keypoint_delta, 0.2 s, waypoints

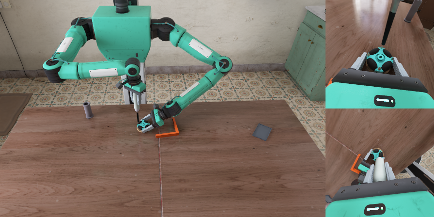R -144 786 973, 0 100 0, -81 0 59, 30. L -117 972 975, -84 52 -14, -16 0 99, 77. Base. Camera 989, 0 65 76, 100 0 0

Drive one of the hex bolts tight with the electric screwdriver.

R500500500493500506508500495 L500504500504502486500502515 B500500500
